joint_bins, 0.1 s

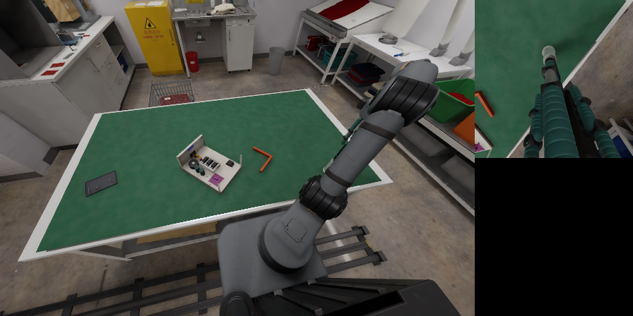R joints 59 -4 27 78 -27 90 -66, 371 -457 244, 0 0 -100, -26 -96 0, 56. Torso joints 706. Base. Camera 12 153 772, 58 -13 -80, -22 -98 0

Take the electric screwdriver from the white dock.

128 128 128 136 132 118 132 112 128 128 128 128
